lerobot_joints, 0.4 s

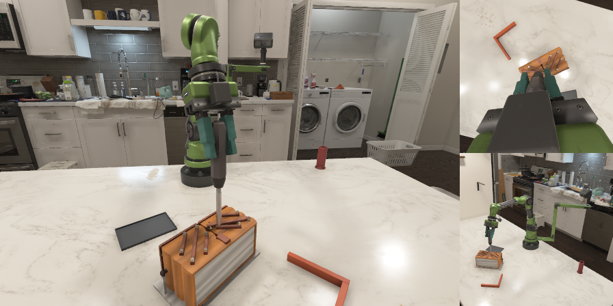R joints 16 15 -33 86 -3 75 -53, 374 -301 285, 32 -13 -94, -34 -94 1, 33. Camera 634 -599 417, -59 74 -33, 78 62 0
{"j1.pos": 15.6, "j2.pos": 15.1, "j3.pos": -32.8, "j4.pos": 85.9, "j5.pos": -2.5, "j6.pos": 74.6, "j7.pos": -52.8, "grip.pos": 35}

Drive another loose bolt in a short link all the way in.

{"j1.pos": 16.0, "j2.pos": 15.8, "j3.pos": -32.8, "j4.pos": 85.4, "j5.pos": -2.4, "j6.pos": 75.2, "j7.pos": -52.6, "grip.pos": 24}
